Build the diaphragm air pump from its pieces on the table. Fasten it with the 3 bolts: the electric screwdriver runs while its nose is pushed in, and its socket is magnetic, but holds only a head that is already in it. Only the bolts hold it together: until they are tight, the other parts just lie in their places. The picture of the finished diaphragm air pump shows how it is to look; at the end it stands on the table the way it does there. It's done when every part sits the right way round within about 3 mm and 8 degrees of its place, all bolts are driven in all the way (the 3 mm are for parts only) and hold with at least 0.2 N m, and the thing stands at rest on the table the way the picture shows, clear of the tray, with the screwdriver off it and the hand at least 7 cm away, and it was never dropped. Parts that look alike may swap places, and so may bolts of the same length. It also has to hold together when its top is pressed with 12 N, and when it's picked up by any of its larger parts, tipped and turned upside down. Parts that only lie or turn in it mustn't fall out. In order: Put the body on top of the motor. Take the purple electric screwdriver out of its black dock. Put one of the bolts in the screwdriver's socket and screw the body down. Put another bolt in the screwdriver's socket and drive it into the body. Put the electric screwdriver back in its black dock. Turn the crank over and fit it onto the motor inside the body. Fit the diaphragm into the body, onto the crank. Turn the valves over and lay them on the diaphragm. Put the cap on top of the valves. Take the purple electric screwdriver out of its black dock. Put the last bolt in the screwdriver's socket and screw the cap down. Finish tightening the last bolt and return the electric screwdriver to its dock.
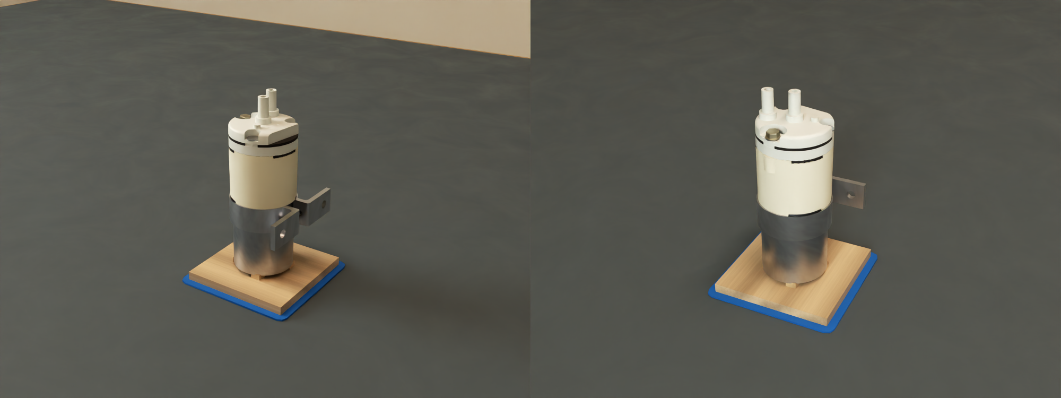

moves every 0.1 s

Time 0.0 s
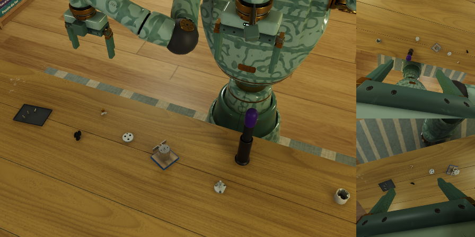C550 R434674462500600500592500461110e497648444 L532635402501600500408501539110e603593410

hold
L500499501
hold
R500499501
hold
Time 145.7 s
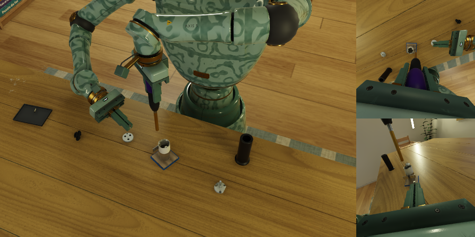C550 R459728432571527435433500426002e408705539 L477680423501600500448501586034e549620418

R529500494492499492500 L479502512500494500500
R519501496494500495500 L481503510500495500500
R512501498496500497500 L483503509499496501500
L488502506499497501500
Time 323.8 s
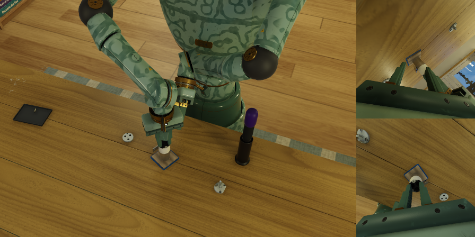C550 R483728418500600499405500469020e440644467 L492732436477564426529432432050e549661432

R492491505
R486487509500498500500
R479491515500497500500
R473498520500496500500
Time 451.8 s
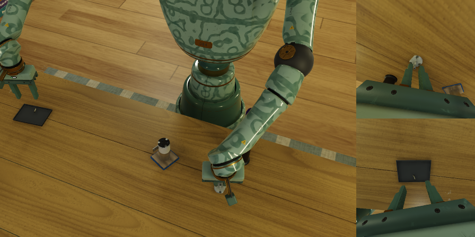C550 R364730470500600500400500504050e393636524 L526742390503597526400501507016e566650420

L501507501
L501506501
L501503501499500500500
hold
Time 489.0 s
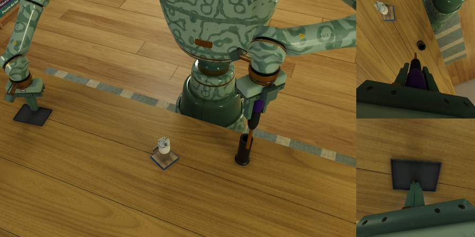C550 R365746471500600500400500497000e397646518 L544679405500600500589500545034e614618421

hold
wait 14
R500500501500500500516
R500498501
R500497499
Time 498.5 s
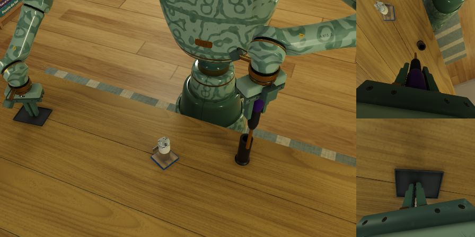C550 R366747465500600500400500498006e400648512 L544679405500600500589500545034e614618421

hold
hold
hold
R500499500
hold
R500499500500500500510
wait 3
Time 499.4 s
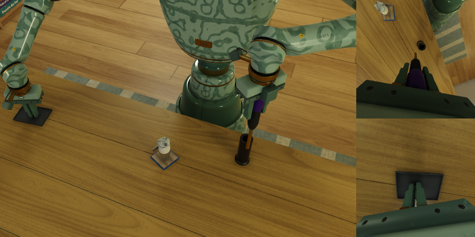C550 R366747464500600500400500498006e400649511 L544679405500600500589500545034e614618421

hold
hold
hold
hold
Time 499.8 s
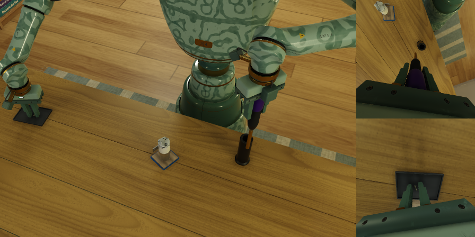C550 R366747464500600500400500498016e400649511 L544679405500600500589500545034e614618421

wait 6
R500499501
R500498504
R500496506
R500495507499500500500
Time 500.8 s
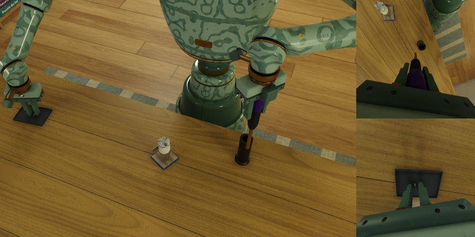C550 R366746465500600500400500498016e399648513 L544679405500600500589500545034e614618421

R500495506
hold
hold
hold
hold
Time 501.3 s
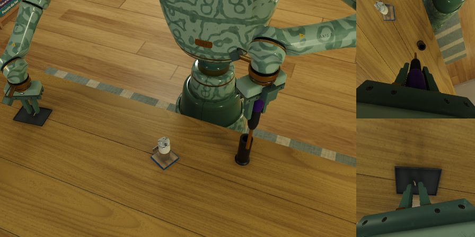C550 R366745467500600500400500498016e398646515 L544679405500600500589500545034e614618421

R500499501
hold
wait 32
R500500500500500500497
R500501501500500500507
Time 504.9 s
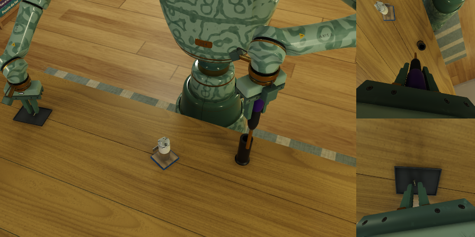C550 R366745467500600500400500498013e398646515 L544679405500600500589500545034e614618421

R500502501500501500500
R499503501500502500500
R499504500500502500500
R500505501500502500500
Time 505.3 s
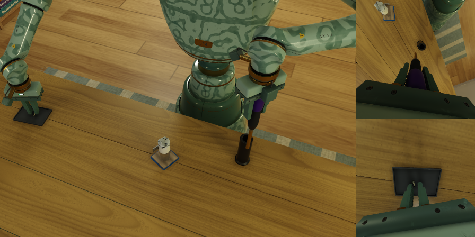C550 R365746467500600500400500500013e399647514 L544679405500600500589500545034e614618421

R501505501500502500500
R500503501500502500500
R500500500500500500500
hold
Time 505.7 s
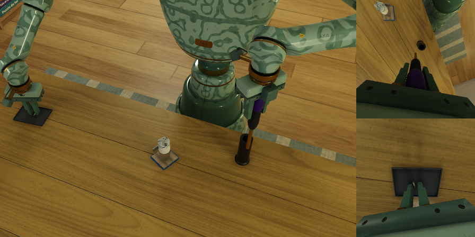C550 R365747467500600500400500502013e399648514 L544679405500600500589500545034e614618421

hold
R500500501
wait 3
R500500501500500500496
hold
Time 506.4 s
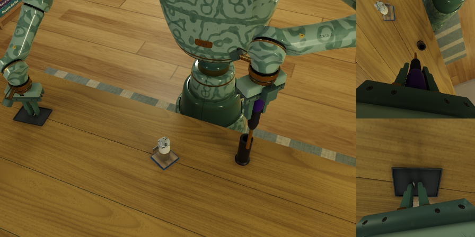C550 R365747467500600500400500502008e399648514 L544679405500600500589500545034e614618421

R500500500500500500497
hold
R500500500500500500497
hold
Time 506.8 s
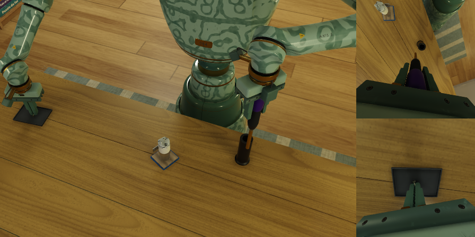C550 R365747467500600500400500502002e399648514 L544679405500600500589500545034e614618421

hold
R501500501500500500505
hold
hold
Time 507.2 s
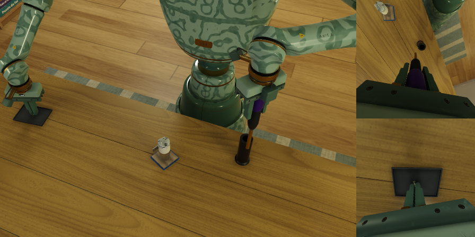C550 R366747467500600500400500502002e399648514 L544679405500600500589500545034e614618421

hold
R500500500
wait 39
R500499501
R500496501 L498497501
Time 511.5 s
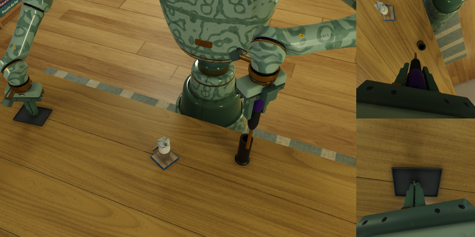C550 R365747467500600500400500502002e399648514 L544679405500600500589500545034e614618421

R502493500499500500500 L496496502
R506490498498499499500 L493494503
R513488497496498498500 L490493505
R520485494492497498500 L487493506
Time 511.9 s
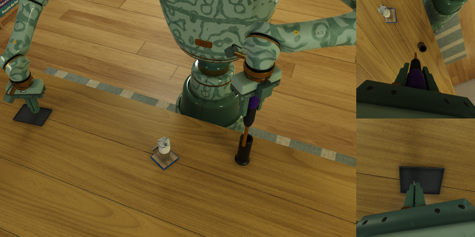C550 R369743466501600496400501500002e397644518 L540677406500600500589500545034e612617420

R527485492489496497500 L484492508
R534488489487495495500 L479489510
R539490486486494494500 L475487511
R543490484484494494500 L473489512
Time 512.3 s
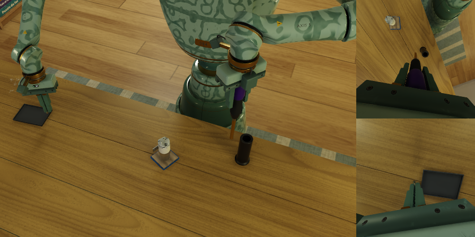C550 R384738460508597477401506491002e394640528 L531673410500600500589500546034e604614417

R545489484483494494500 L473491512
R543489485483493494500 L474490511
R541491486484493494500 L474491511
R542491486484493494500 L474493511500500501500
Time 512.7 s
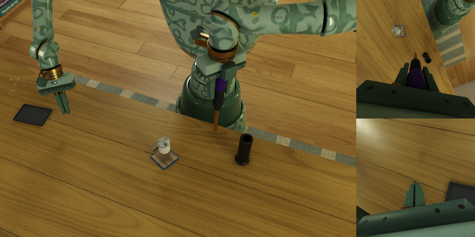C550 R402733454519588456403511479002e393640535 L519670415500600500589500545034e593610415

R544490485483493493500 L474495512
R543493485483493494500 L473495513
R543496486484494494500 L471496514
R545496486483494494500 L468498515
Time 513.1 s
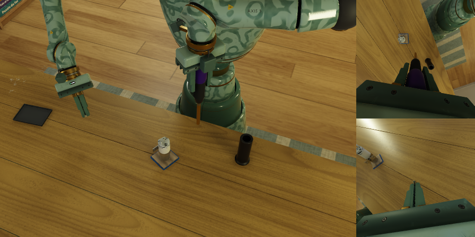C550 R421731447532573439407513467002e394644537 L507669420500600500589500546034e581608415

R546495486483493494500 L467500514
R544494486484493495500 L469501513
R543493486484493495500 L472501512501500501500
R545494486483493494500 L473502511
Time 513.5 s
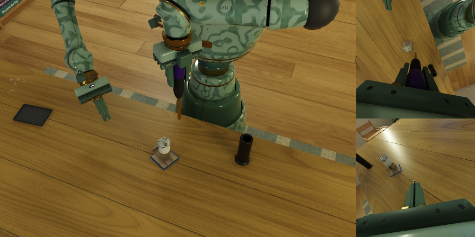C550 R439728441544554428412511454002e400657539 L494670425500600501589500546034e567609416

R546495487483494494500 L473504511
R545495488483494495500 L474506511
R543496489484494495500 L474507511
R541497490484494495500 L474508512
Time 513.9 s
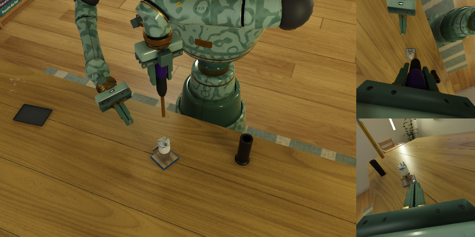C550 R458727436555532422417506444002e414677543 L482673430500600501589500545034e555611419

R538498491485495495500 L475509512
R531499493488496496500 L478509511
R523499495491497497500 L482509509
R515499497494497498500 L486508506
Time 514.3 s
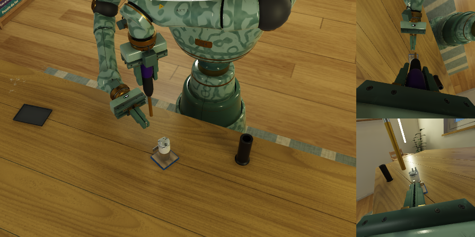C550 R470727433560516422421501439002e429689543 L473677434499600501589500545034e545614423

R509500499497498499500 L489508504
R504500500 L492507504
L494506503
L497504502
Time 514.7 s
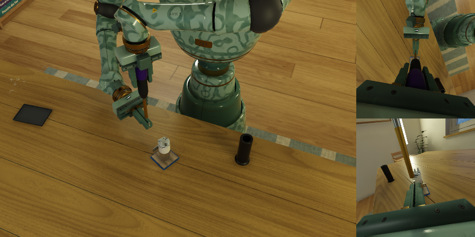C550 R472727433561514422421500438002e431690542 L469681436499600501589500545034e541617425

L500503501
hold
hold
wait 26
L501499500
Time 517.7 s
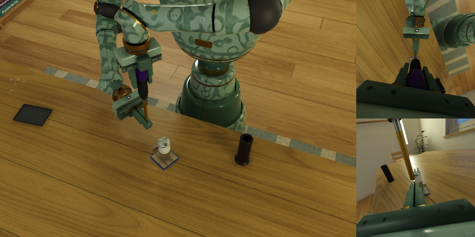C550 R472727433561514422421500438002e431690542 L470682436499600501589500545034e541618425

L502500499
L504502497
L505504495
L504505495
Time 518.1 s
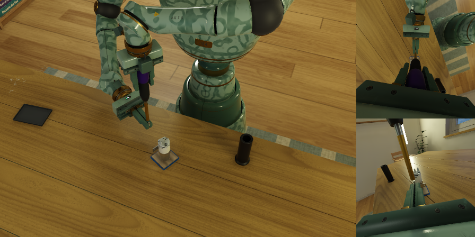C550 R472727433561514422421500438002e431690542 L471683434499600501589500545034e543618424

L502504497
L501502499
hold
R501499500
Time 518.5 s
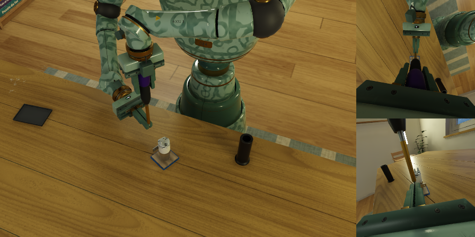C550 R472727433561514422421500438002e431690542 L471685433499600501589500545034e543620424

hold
hold
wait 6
L501499500
L502499500
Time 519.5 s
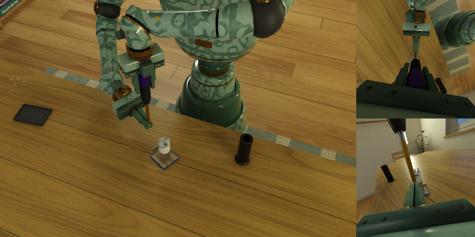C550 R472727433561514422421500438002e431690542 L471684433499600501589500545034e543619424

L502500501
L502500502
L500500503
L499500502
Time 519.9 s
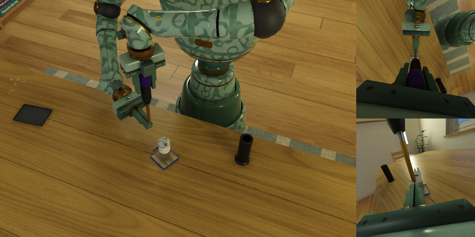C550 R472727433561514422422500438002e431690542 L472685434499600500589501545034e543619423

L498500501
R500498500499500500500 L498499500
L499499499
L501500499
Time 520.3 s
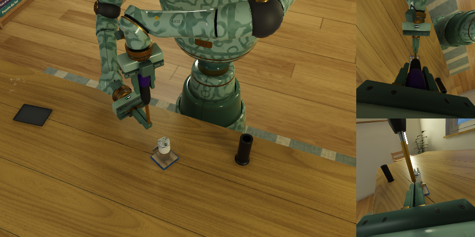C550 R472727433561514422421500438002e431690542 L471685433500600501589500545034e542620424

L502500499
L502499500
hold
L501500502
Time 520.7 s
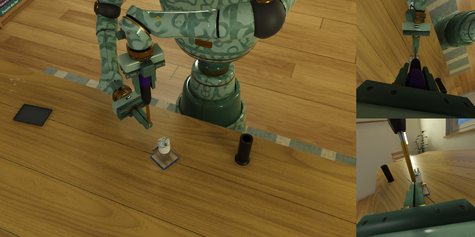C550 R472727433561514422422500438002e431690542 L472685433499600501589500545034e543620424

L500500502
hold
hold
L500499500501502500500
